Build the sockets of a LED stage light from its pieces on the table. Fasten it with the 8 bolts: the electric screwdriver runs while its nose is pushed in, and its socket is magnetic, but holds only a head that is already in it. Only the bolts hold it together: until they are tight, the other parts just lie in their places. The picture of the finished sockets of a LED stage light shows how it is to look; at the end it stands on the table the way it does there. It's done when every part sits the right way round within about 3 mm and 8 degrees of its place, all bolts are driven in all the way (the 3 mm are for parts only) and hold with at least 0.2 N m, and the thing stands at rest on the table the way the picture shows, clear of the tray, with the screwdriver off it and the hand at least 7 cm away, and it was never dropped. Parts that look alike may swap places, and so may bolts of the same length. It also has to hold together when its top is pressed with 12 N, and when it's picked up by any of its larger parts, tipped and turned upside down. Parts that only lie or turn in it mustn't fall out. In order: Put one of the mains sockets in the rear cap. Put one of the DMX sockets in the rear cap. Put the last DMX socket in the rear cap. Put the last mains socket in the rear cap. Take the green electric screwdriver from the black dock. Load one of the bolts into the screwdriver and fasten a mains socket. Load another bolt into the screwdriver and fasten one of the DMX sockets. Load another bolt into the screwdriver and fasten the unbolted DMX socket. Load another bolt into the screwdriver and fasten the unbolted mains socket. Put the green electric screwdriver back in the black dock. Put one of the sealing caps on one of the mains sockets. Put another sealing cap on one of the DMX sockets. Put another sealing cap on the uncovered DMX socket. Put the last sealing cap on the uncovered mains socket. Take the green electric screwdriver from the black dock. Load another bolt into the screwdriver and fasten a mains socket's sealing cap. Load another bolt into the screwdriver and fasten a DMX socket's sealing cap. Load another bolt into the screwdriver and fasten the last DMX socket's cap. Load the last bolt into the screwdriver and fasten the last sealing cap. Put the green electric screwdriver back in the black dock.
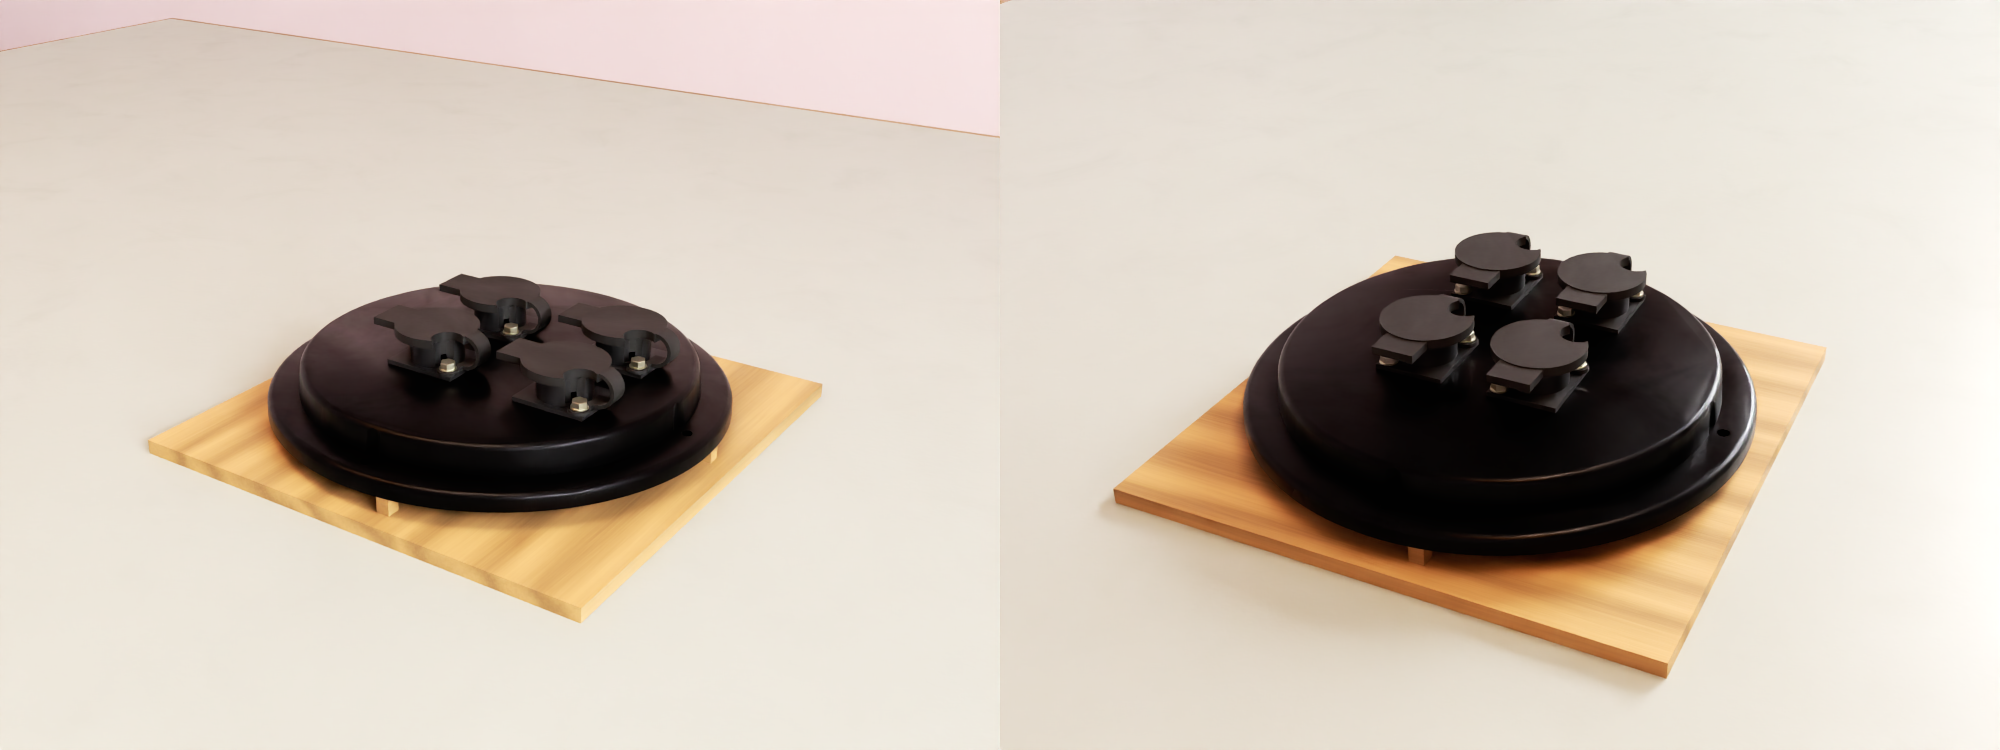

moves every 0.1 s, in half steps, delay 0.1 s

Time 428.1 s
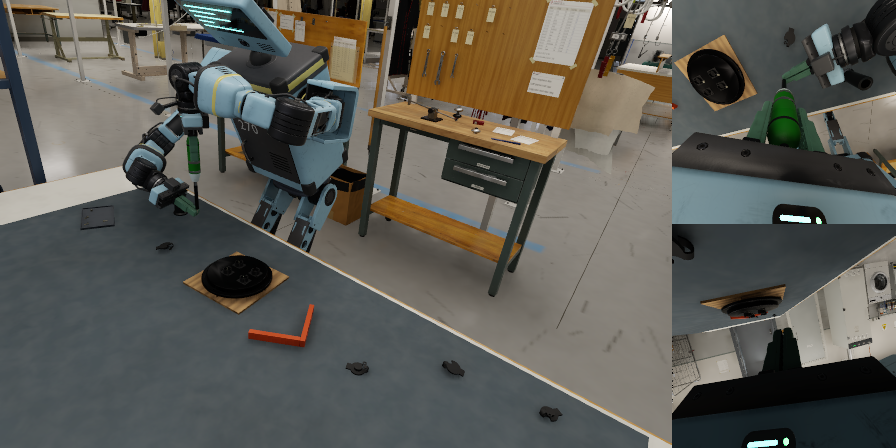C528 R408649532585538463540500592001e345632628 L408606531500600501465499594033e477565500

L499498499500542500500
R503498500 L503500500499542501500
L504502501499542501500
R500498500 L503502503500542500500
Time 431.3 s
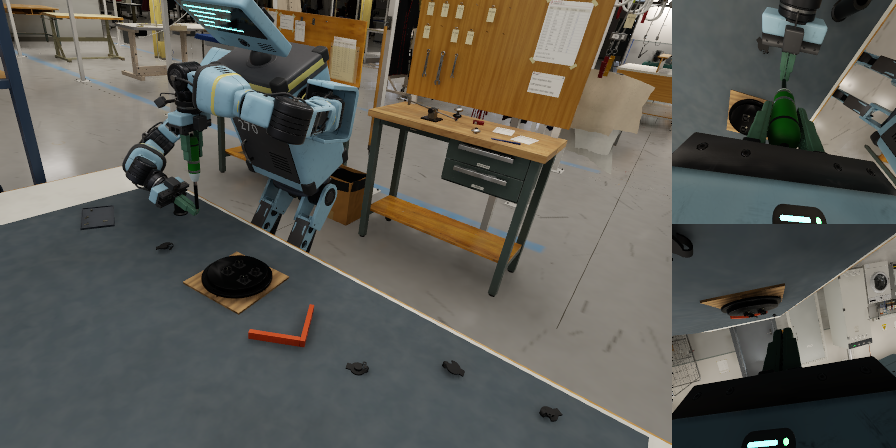C528 R408649532585538463540500592000e345632628 L408606531501600501535499594032e477564501

L499498501500440500500
L500498500500440500500
R500498500 L500500500500442500500
R500498500 L500500500500442500500e504490501
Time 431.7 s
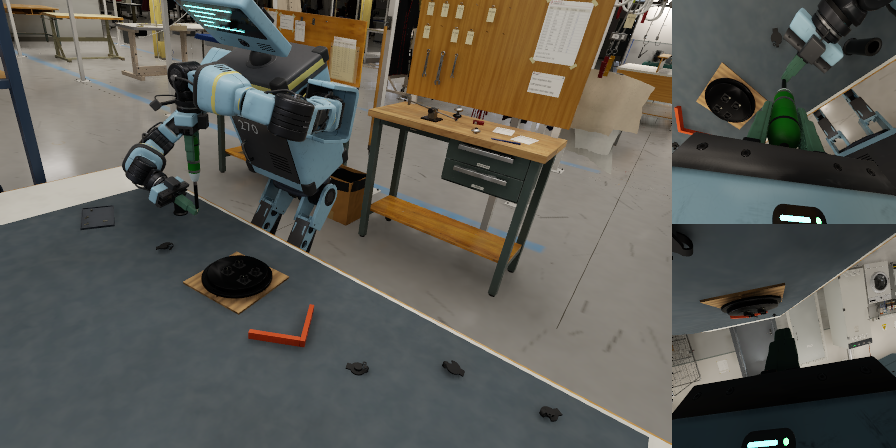C528 R408648532585538463540500592000e345632628 L408606532501600501490499600033e478563501

L500500500500450500500
L500500500499474501500
hold
L500498500
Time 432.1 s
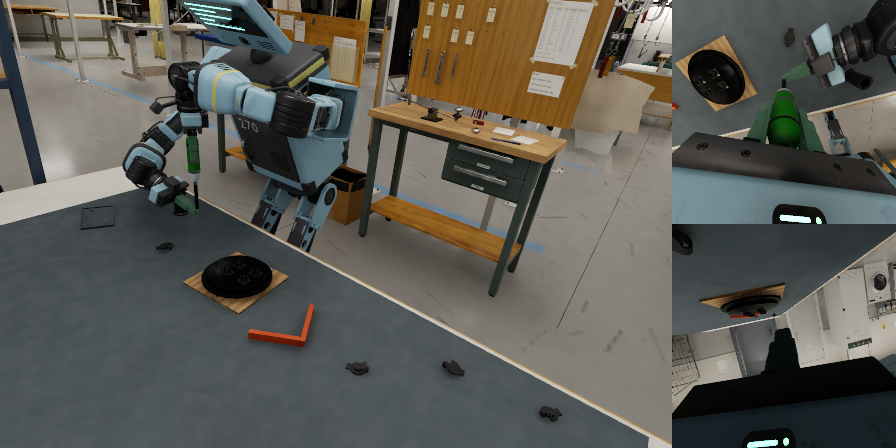C528 R408649532585538463540500592000e345631628 L408606532501600501463500593033e478561501

hold
L500498500500500500500
hold
hold
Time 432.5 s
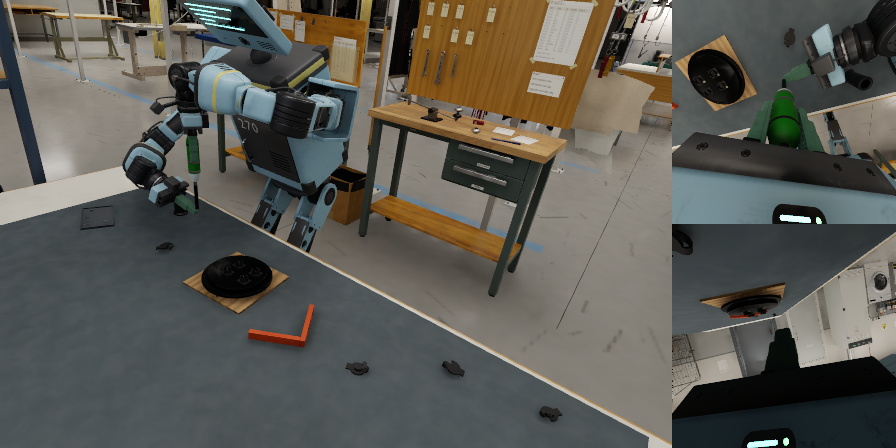C528 R408648532585538463540500592000e345631628 L408606531501600500463500593033e478561501

hold
hold
hold
hold
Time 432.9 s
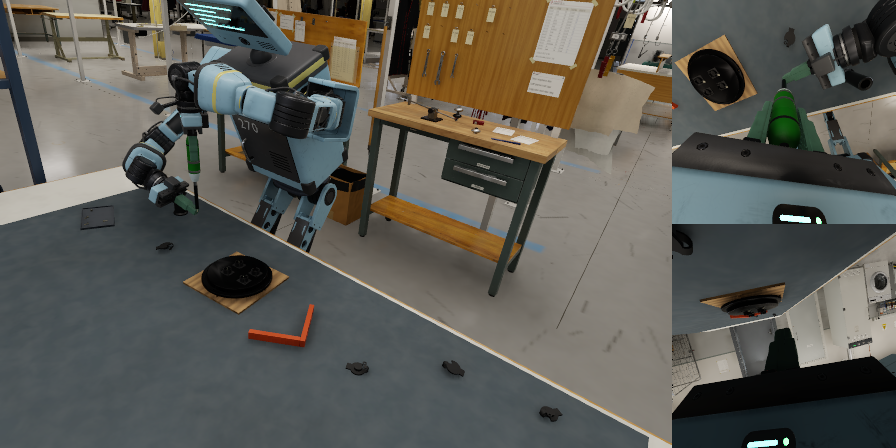C528 R408648532585538463540500592000e345631628 L408606531501600500463500593033e478561501

hold
hold
hold
hold
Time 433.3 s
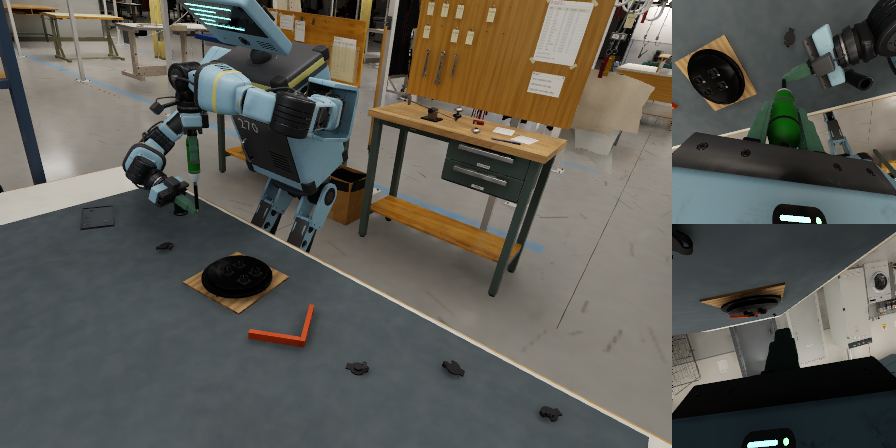C528 R408648532585538463540500592000e345631628 L408606531501600501463500593033e478561501

hold
hold
hold
hold
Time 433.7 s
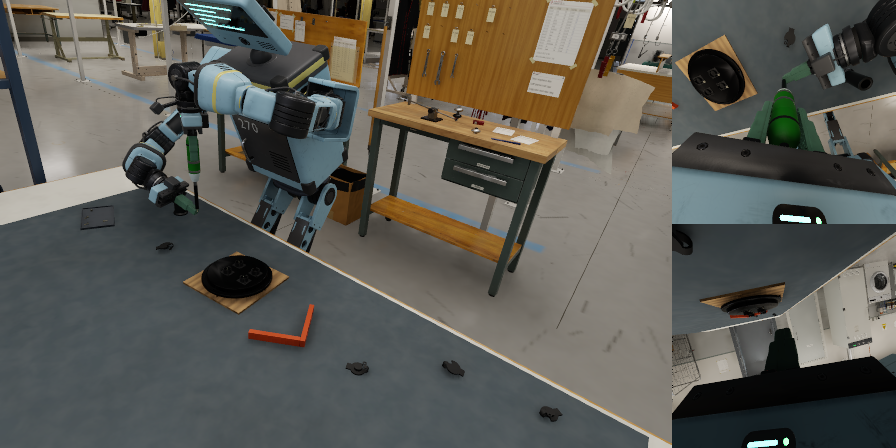C528 R408648532585538463540500592000e345631628 L408606531501600500463500593032e478561501

hold
hold
hold
R500500500500500500516
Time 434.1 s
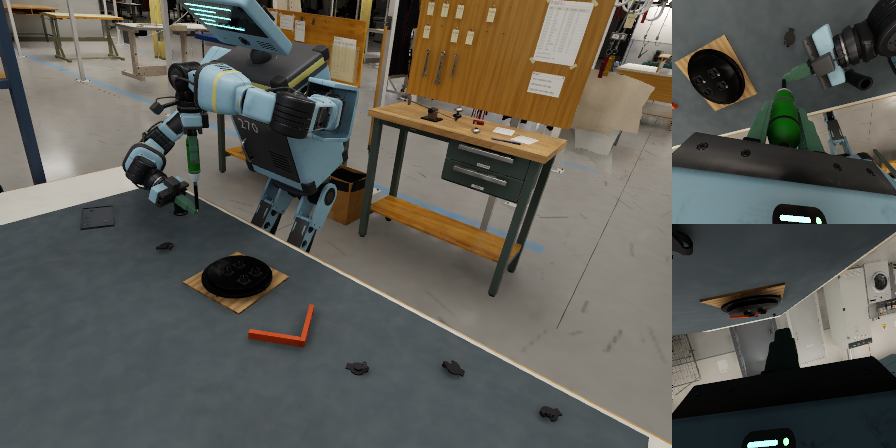C528 R408648532585538463540500592000e345631628 L408606531501600501463500593033e478561501

hold
hold
hold
hold
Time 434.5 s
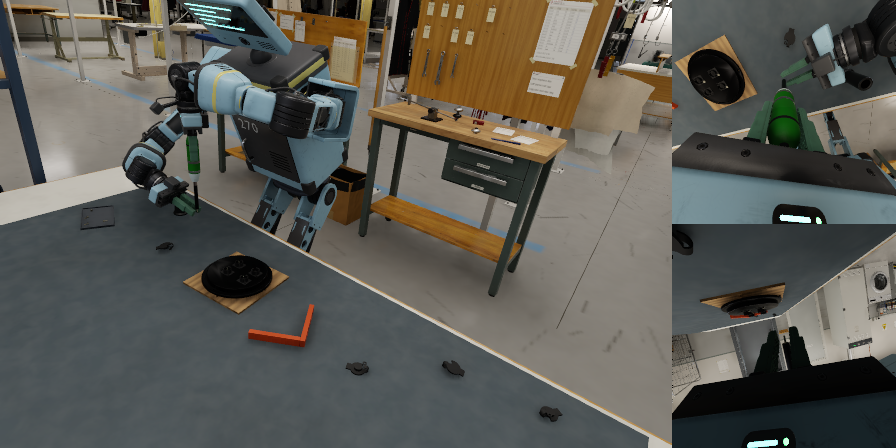C528 R408648532585538463540500592016e345631628 L408606531501600500463500593033e478561501

R496500502
R492498503
R481494509
R468490517499500501500 L503496500
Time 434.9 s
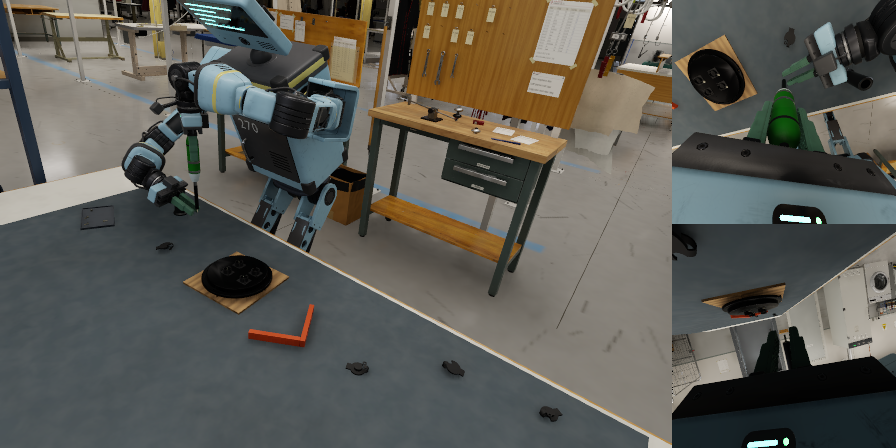C528 R406648533585538463540500592016e344630629 L408606531501600500463500593033e478561501

R453482525495496509500 L507496495
R442472531491492516500 L515494489
R437468540484488526500 L526498478
R437470548478482536500 L538502467
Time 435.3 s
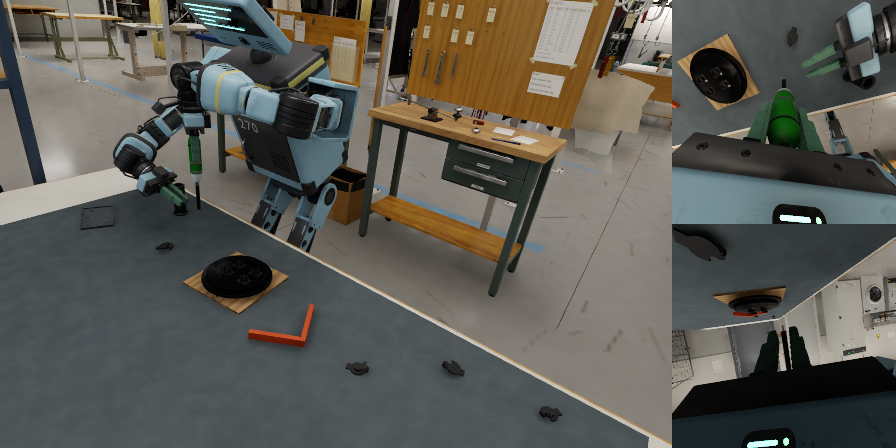C528 R393642540581546464534511593016e337625635 L412605529501600500463500593033e482562500

R436466552474474544500 L550506457
R434462554474468549500 L561506448
R432462554474464552500 L568506440e583508492
R429462554476460553500e459442525 L571506437
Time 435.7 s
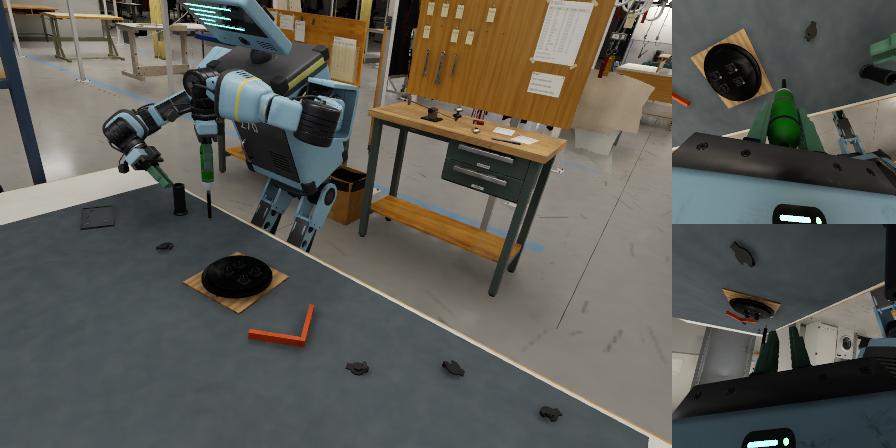C528 R379634551568567470504538592016e327615642 L424607517500600501463500593033e498564498

R426462557480456552500 L568508437
R422454556481452550500 L568508437
R426464557487450547500 L572518442
R429458554488448546500 L574510443
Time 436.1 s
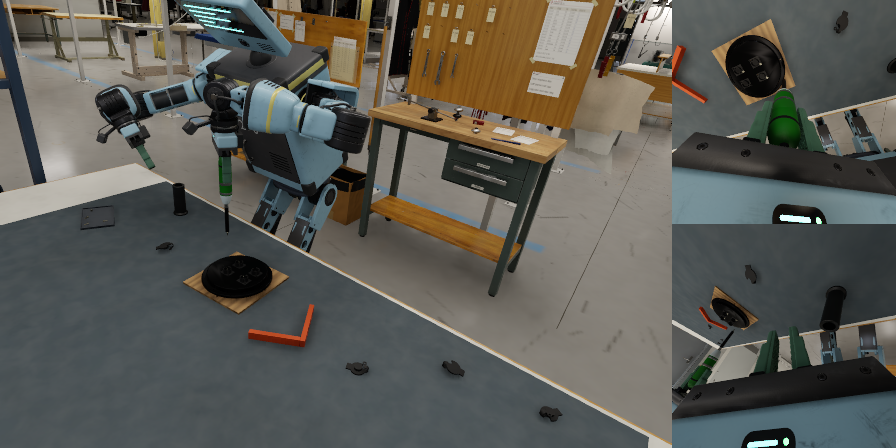C528 R362626564548585479457544579016e321602648 L440610504500600501463499593033e516568499

R429458554491446546500 L571510446
R426456554495444544500 L566512446
R426456554499444543500e488446516 L553518454
R426456554503444541500e487430523 L541526467
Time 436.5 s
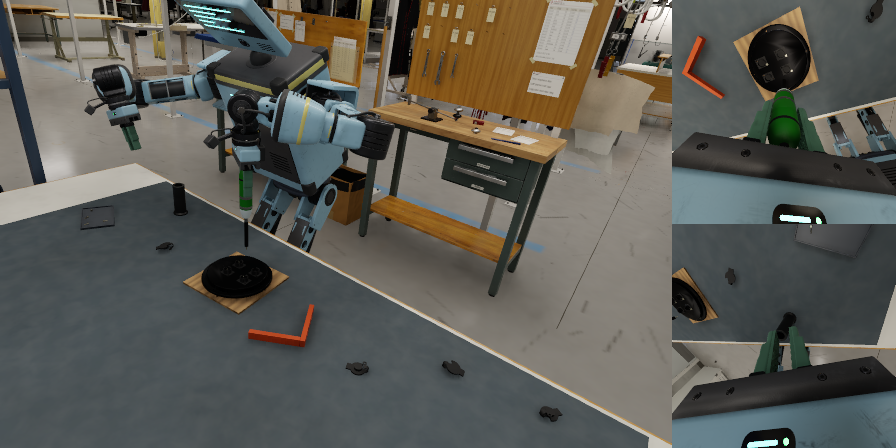C528 R346616576523597489417526550016e318591652 L454613492500600501463499593033e529571503

R433458550506448535500e490426526 L527528479
R444464544507456528500e495436526 L515526489
R459472533508468521500e498452520 L506520497
R474484522506478514500 L500514500
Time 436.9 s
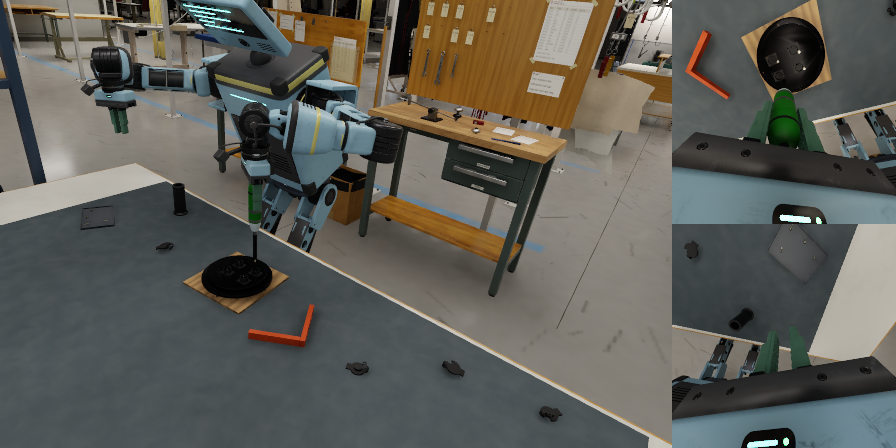C528 R334608585504600498402504520016e316577658 L458619489500600501463499593033e533573504

R487492515505488507500 L499506499
hold
R500500500500500500500 L499498501
hold
R500500500
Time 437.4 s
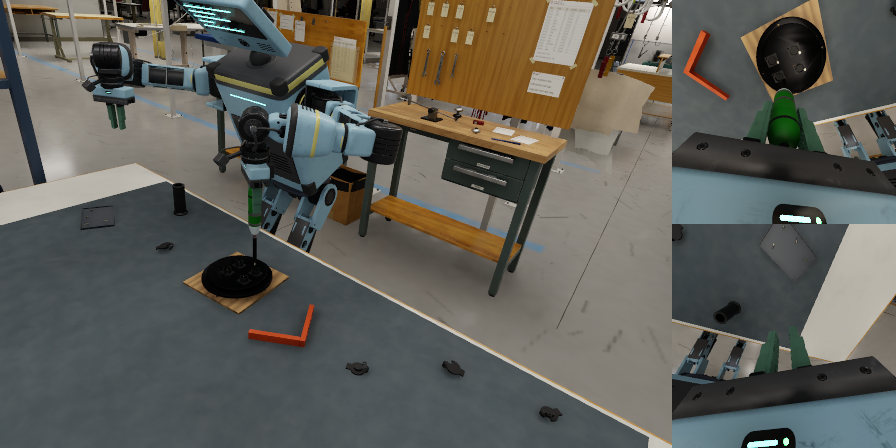C528 R332607587501600500401501515016e316576659 L458621489501600501463500593033e533574504

Re500492503
hold
hold
hold
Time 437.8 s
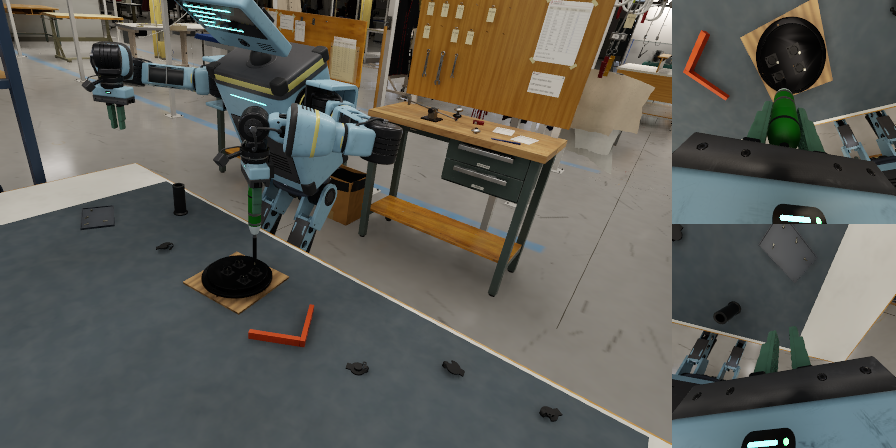C528 R332607587501600500401501515016e316575659 L458621489501600501463500593033e533574504

hold
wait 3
L500500500
L500502500
L500504500
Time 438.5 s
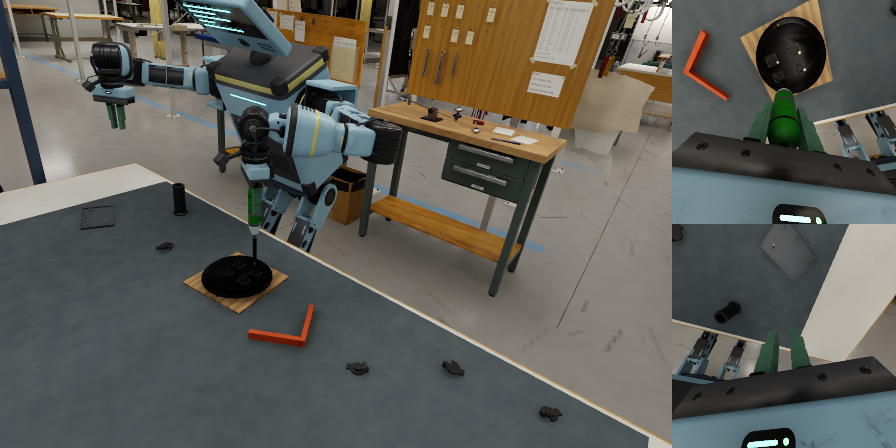C528 R332607587501600500401501515016e316575659 L458621489501600501463500593033e533574504

L500504500
L500504500
L500502500
L500502500
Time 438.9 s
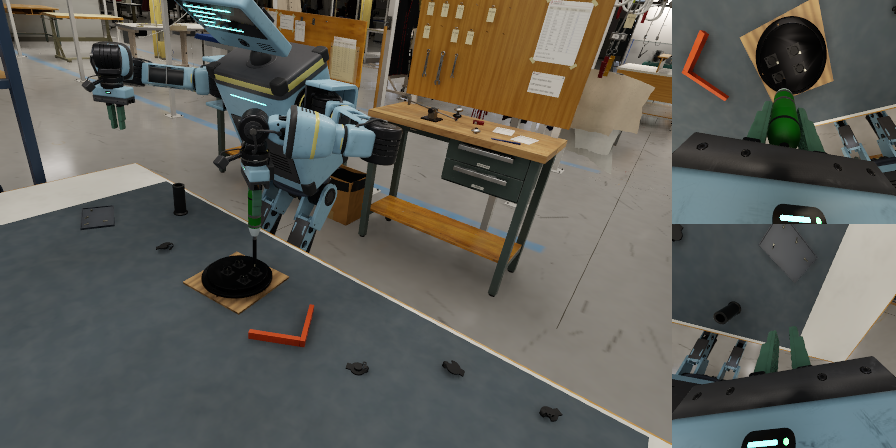C528 R332607587501600500401501515016e316575659 L458622489501600501463499593033e533574504

L501504501
L501504501
L500504500
L500504500
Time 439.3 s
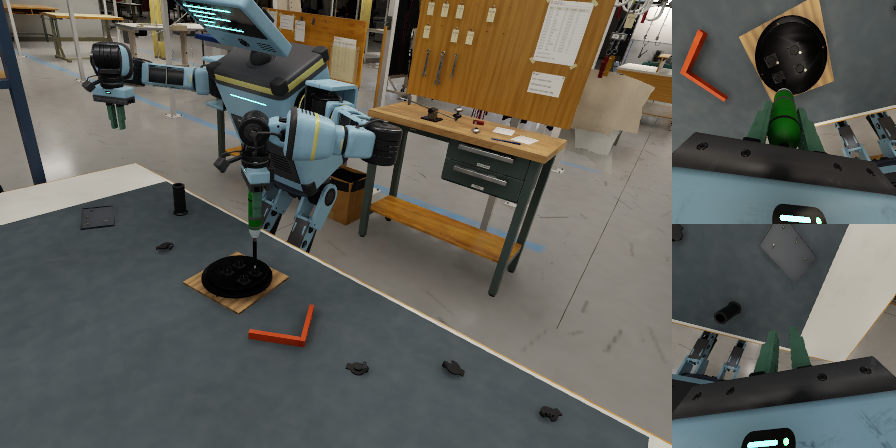C528 R332607587501600500401501515016e316575659 L458623489500600501463499593033e533575504

L500504500
L500502500
L499502501
L499504501
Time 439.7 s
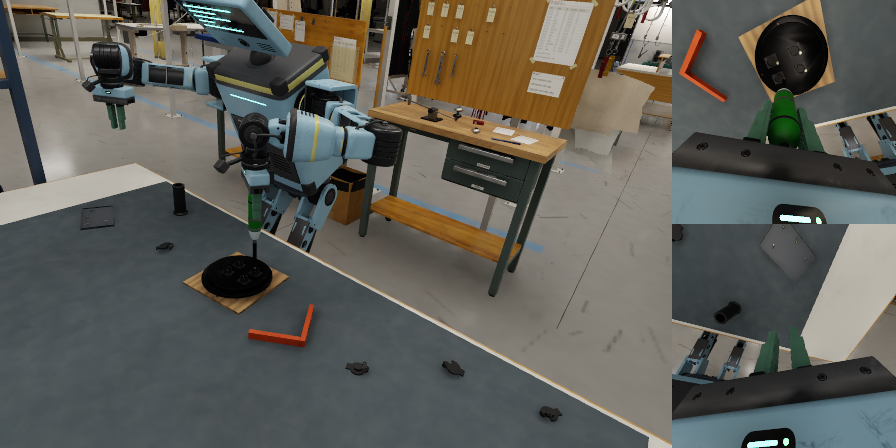C528 R332607587501600500401501515016e316575659 L458624489500600501463500593033e533575504

L500504500
L500504500
L500504500
hold
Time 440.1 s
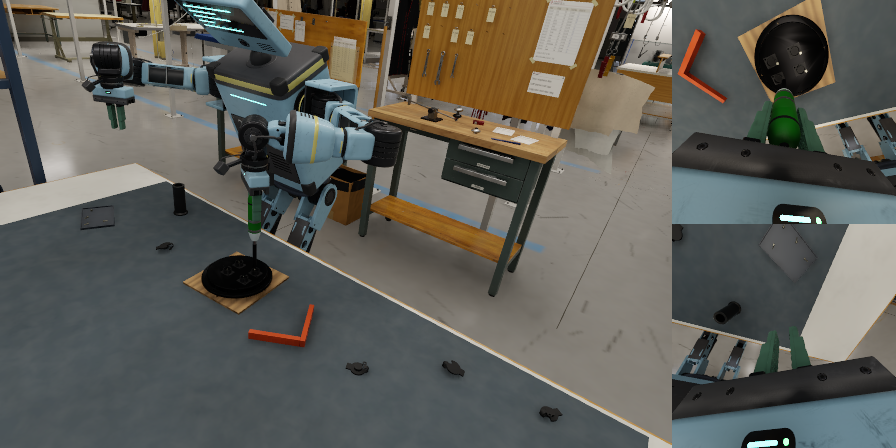C528 R332607587501600500401501515016e316575659 L458626489501600501463499593033e533576504

L500502500
L501504501
L500498500
hold
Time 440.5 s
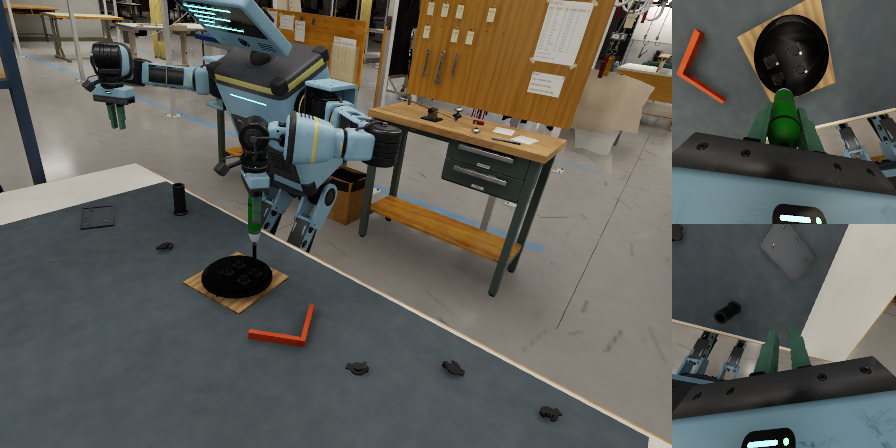C528 R332607587501600500401501515016e316575659 L458626489500600501463500593033e533576504

hold
hold
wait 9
L501498501
L504500501
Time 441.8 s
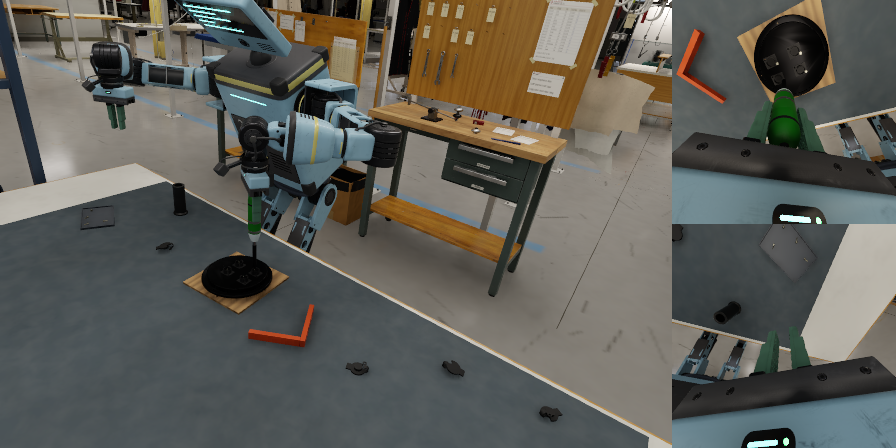C528 R332607587501600500401501515016e316575659 L458626489500600501463499593033e533576504

L506500503
hold
L501500501
L494500500
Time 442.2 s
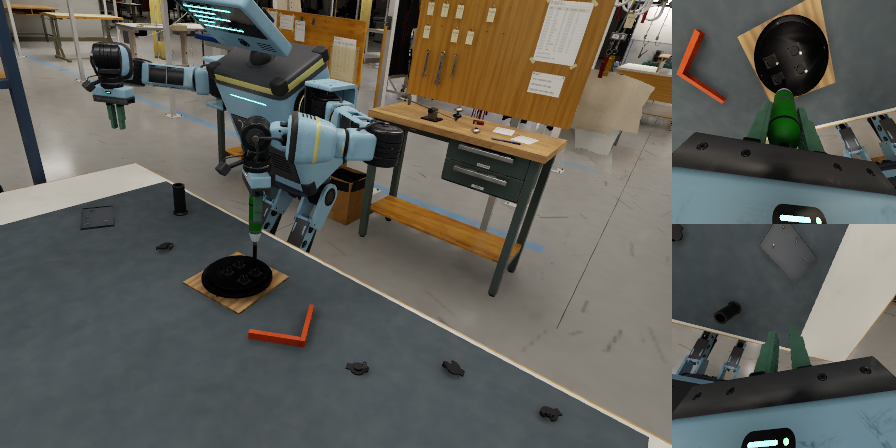C528 R332607587501600500401501515016e316575659 L458626489499600500463499593033e534576505

L492500500
L493500502
L497500500
L501500496
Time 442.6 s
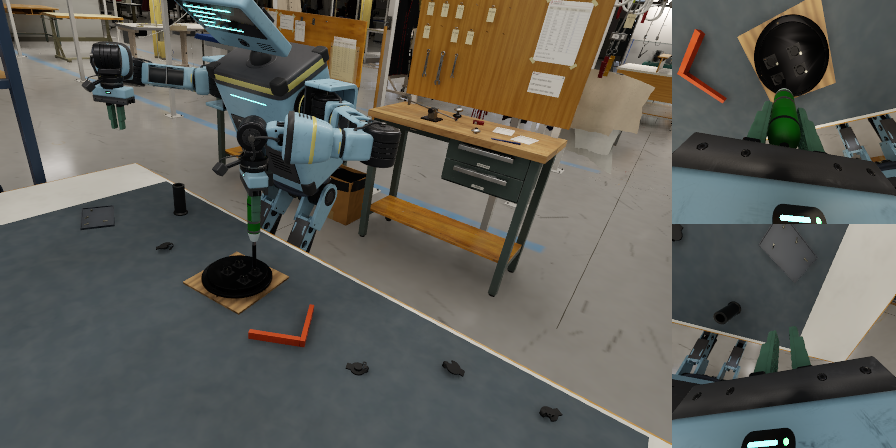C528 R332607587501600500401501515016e316575659 L458626489501600500463500593033e532576504

L504500493
hold
L501500499
L501500501
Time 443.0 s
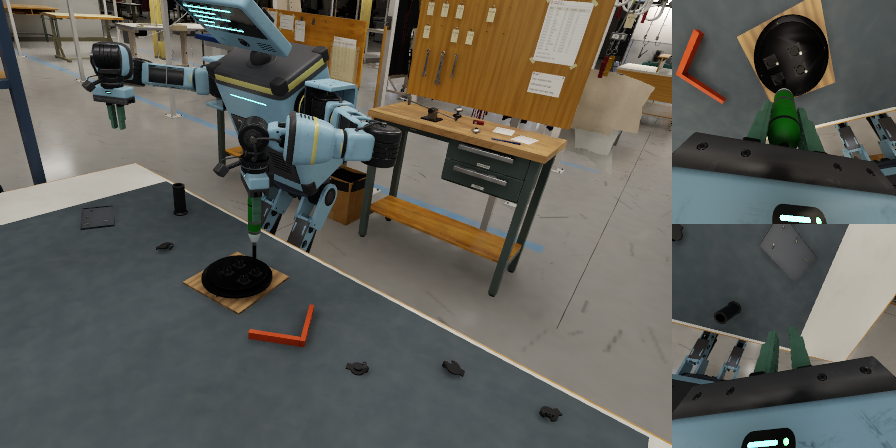C528 R332607587501600500401501515016e316575659 L458626489500600502463499593033e533576504

L500500503
hold
hold
hold
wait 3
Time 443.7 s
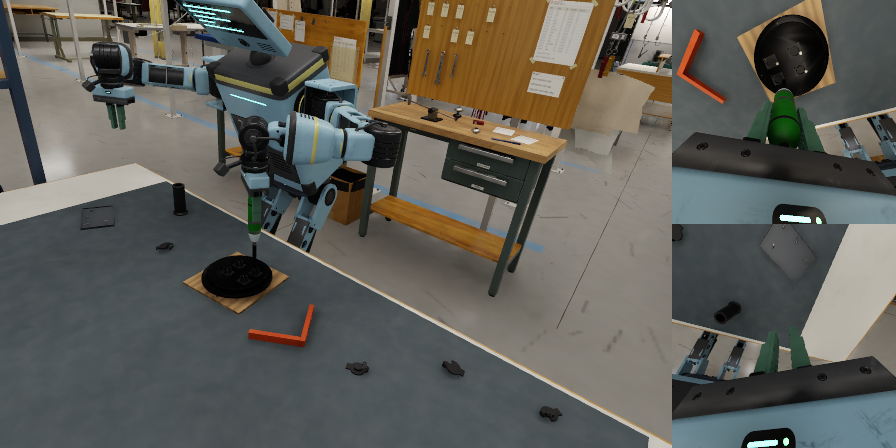C528 R332607587501600500401501515016e316575659 L458626489500600501463499593033e533576504

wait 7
L500504500
L500506500
L500508500
L500508500
L500508500
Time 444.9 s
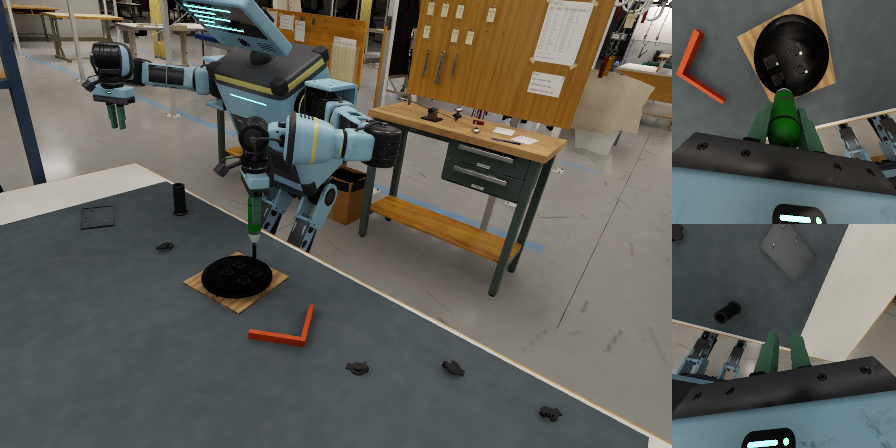C528 R332607587501600500401501515016e316575659 L458627489500600501463500593033e533576504

L501508501
hold
L500508500
hold
